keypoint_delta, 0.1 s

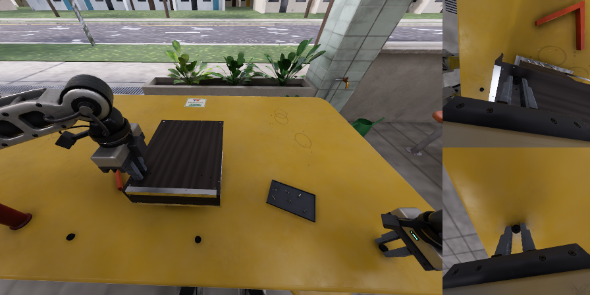R 439 464 89, 0 100 0, 0 0 100, 19. L -219 325 232, 0 100 0, 0 0 100, 16. Base. Head 0 45. Camera 480, 0 71 71, 100 0 0

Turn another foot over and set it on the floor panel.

R500500500500500506500500495 L500500500500500495500500504 B500500500 E501500
